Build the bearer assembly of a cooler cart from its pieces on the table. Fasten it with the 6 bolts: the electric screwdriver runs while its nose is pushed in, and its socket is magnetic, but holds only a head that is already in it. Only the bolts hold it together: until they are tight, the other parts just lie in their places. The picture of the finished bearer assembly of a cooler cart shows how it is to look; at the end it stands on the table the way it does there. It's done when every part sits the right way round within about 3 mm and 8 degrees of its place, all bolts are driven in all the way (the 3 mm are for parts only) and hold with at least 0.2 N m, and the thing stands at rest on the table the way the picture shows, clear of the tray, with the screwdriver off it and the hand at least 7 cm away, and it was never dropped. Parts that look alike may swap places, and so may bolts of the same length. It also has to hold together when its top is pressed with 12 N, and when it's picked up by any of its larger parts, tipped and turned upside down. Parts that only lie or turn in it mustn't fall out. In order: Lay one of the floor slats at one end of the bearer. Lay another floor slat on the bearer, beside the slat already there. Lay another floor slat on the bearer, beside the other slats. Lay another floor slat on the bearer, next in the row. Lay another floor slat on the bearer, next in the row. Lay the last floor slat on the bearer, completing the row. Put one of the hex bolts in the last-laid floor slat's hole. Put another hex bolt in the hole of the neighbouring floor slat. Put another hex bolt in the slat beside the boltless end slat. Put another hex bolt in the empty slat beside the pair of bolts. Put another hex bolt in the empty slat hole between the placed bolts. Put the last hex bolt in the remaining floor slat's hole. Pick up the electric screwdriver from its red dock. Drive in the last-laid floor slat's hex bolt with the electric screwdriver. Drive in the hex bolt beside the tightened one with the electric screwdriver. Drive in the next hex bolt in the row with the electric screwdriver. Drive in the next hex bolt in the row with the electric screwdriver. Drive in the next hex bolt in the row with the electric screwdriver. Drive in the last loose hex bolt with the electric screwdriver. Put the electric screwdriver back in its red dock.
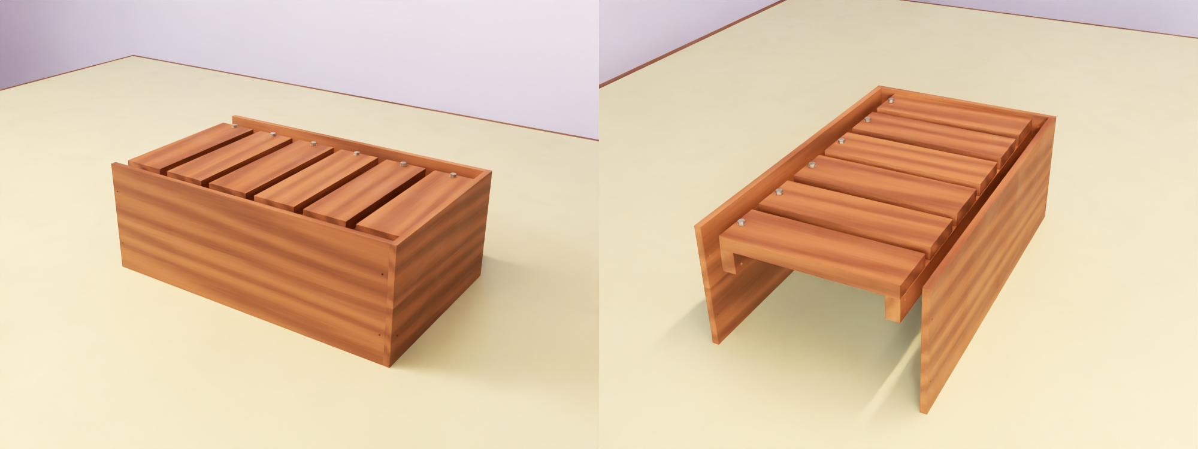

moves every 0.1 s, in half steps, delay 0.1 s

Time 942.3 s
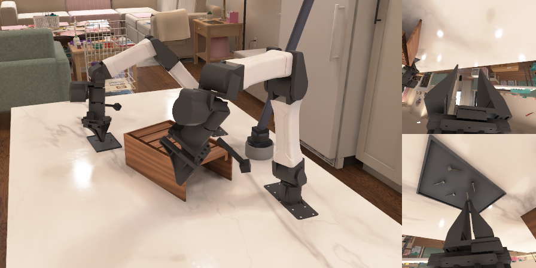C523 R408665623498598478598497480005 L488623473446582520463498407045

R496506508495402497500
R499514509496402495500
R499518509498420494500
R498520507501446496500
R497526505501472497500
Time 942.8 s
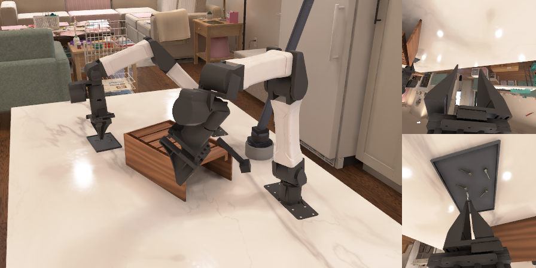C523 R407665625516597481585496552005 L488623473446582520463498407045

R499530504
R502532506501496497500
R507534508503498495514
R506526506503498495511
R499524504
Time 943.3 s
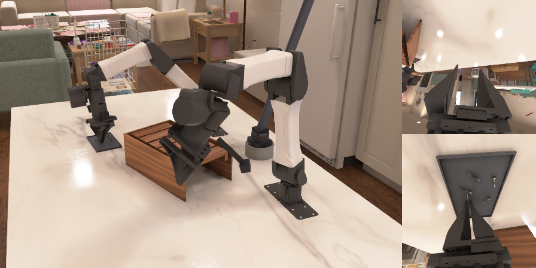C523 R408668625518597483581495558019 L488623473446582520463498407045

R497522503500500500500
R496518501
R497498497501500504500
R493474492505500509500
R491470497524498522500
R489470497542496535500
R487472498555496548500
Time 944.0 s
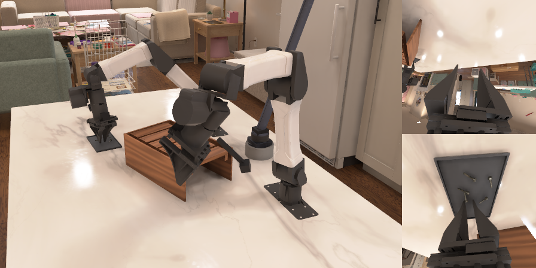C523 R407667625512599494581494559016 L488623473446582520463498407045

R487472500556498554500
R490474503549500552500
R494478502534502544500
R497482499519502528500
hold
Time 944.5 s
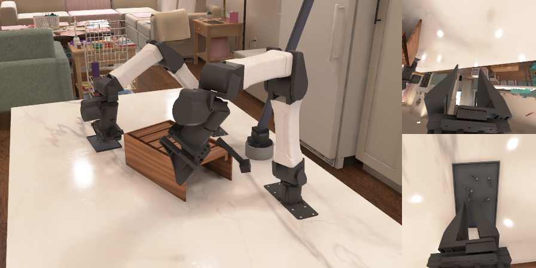C523 R405664625476591533581500559016 L488623473446582520463498407045

R499484498
hold
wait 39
R498488501500500506500
R493498504506500505500
R488506508509500503500
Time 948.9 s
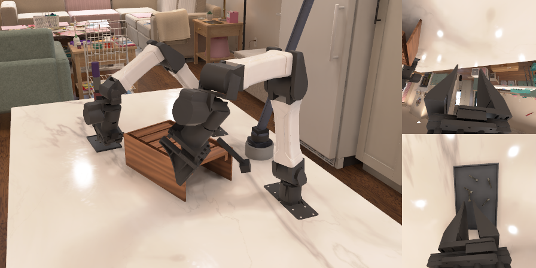C523 R405664626474590535581501559016 L488623473446582520463498407045

R489514504509500501500
R494520500508500500500
R497524499505500496500
R498524501
R501522497501500496500
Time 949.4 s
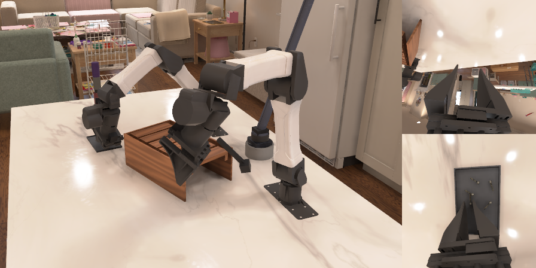C523 R404667627474588539581498559016 L488623473446582520463498407045

R503522497501500496500
R505522494501500496490
hold
hold
hold
R504524499500500494497
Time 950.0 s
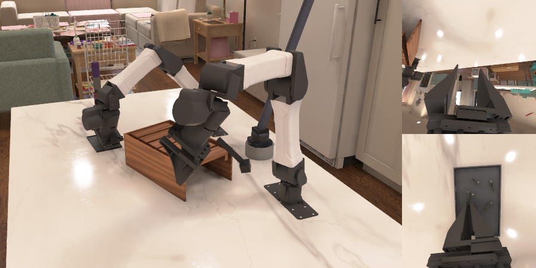C523 R404667626474588539581498559006 L488623473446582520463498407045

R502520499501500496500
R503516497
R501514497501500497505
R499514498
hold
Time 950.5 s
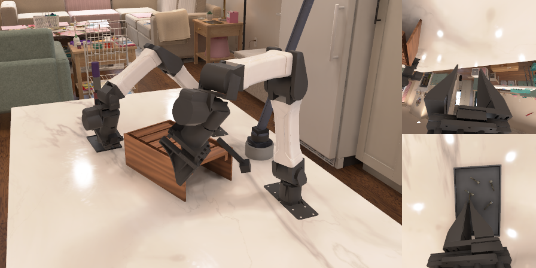C523 R404667627474588540581498559006 L488623473446582520463498407045

hold
R501512497
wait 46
R500506500
R497492499500500500500
R498476492499500503500
R500458487493500504500
R503440476487502506500
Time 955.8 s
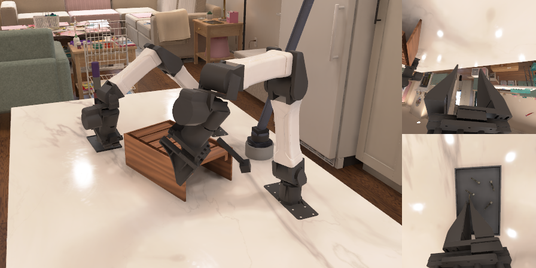C523 R404665626474588539581498559006 L488623473446582520463498407045

R509424455480502508500
R515410435474502510500
R526404421467504508500
R534408414463504507500
R543418409458504505500
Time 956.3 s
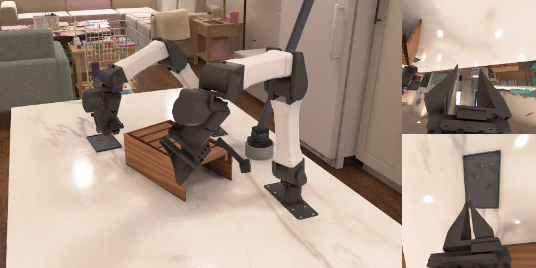C523 R408649612471593522582513556006 L488623473446582520463498407045

R550430403457504503500
R551440394453502502500
R556446389451502498500
R564448388451500496500
R568448389452500494500
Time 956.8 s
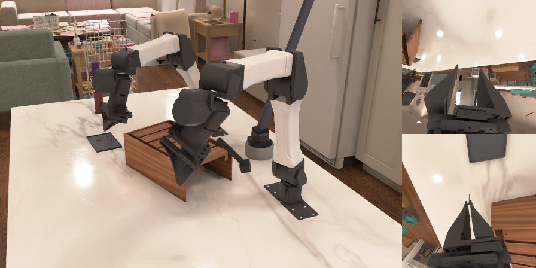C523 R421639587474596488584528547006 L488623473446582520463498407045

R574446395453498491500
R578444399455496489500
R583440403456496486500
R588436406457494484500
R592434411459494483500
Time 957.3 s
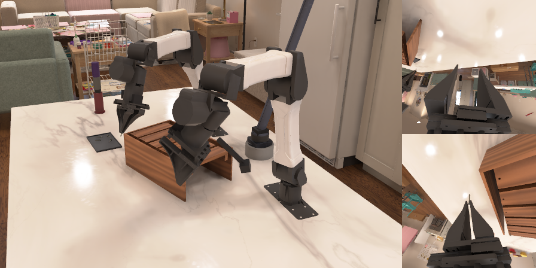C523 R441632564487590458587531539006 L488623473446582520463498407045

R596438418461492483500
R600454429466490479500
R604474438470488476500
R609496445473488473500
R607506452475488474500
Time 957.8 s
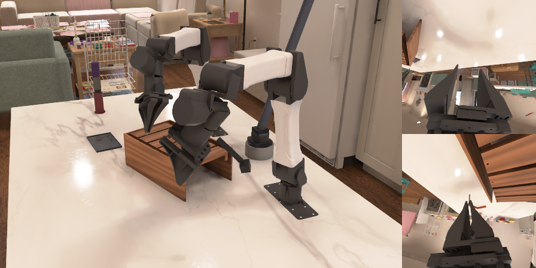C523 R465626548508577437589523539006 L488623473446582520463498407045

R595510462478488477500
R578510474482490483500
R552510486486492488500
R532508494
R516504499
